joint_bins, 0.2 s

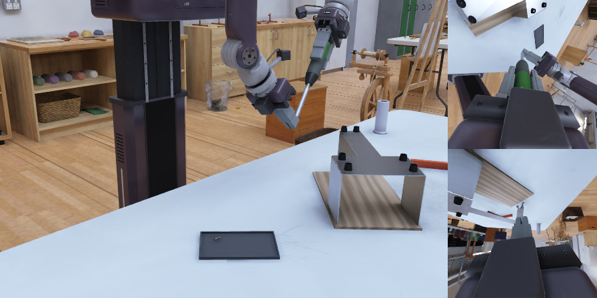R joints -4 65 24 91 108 42 -19, 432 -20 932, 15 65 -75, -98 -1 -21, 1. L joints 11 35 33 105 84 42 -79, 410 109 1062, 16 -65 -74, 18 -72 67, 32. Torso joints 914. Base. Camera 1084 -903 1231, -67 67 -32, 71 71 1

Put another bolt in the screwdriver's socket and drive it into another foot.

128 128 128 128 128 128 128 0 129 126 127 130 126 128 129 60 128 128 128 128
